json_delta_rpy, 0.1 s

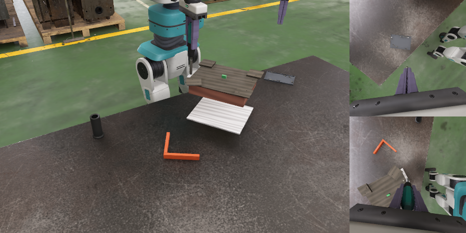R 407 -240 314, 1 0 -100, -97 23 -1, 27. L 400 390 262, -1 1 -100, -76 -65 0, 2. Base. Camera 1230 -1032 802, -61 52 -59, 65 76 0

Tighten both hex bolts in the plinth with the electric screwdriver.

{"right": {"position": {"x": 0.1, "y": -0.2, "z": 0.5}, "grip": 0.13}, "left": {"grip": 0.00}}
